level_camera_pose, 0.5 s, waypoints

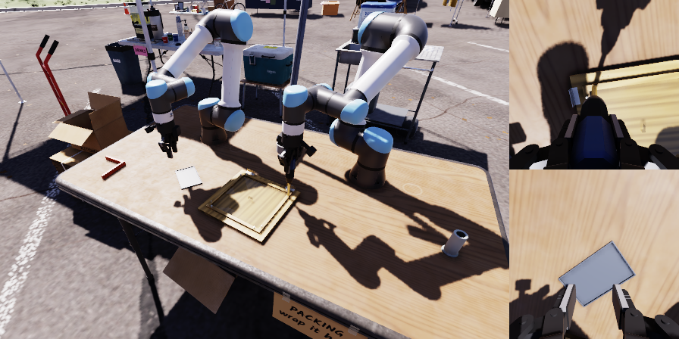R -376 622 978, 0 100 0, 20 0 98, 41. L 120 598 819, 0 100 0, -68 0 -73, 33. Camera 773, -2 60 80, 100 3 0
R406655495500600500520500598041 L530650455500600500432500427033

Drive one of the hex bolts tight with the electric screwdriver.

L530651455500600500432500427000
